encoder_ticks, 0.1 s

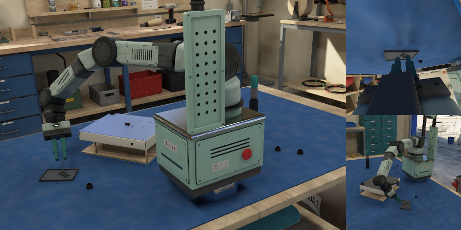R joints -29 82 12 49 16 79 38, 392 353 46, -63 14 -77, -21 -98 0, 16. Camera -847 588 608, 82 -46 -34, -50 -86 -5
1720,2978,2180,2608,2234,2947,2485,16

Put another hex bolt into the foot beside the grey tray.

1717,2976,2181,2618,2233,2940,2482,16
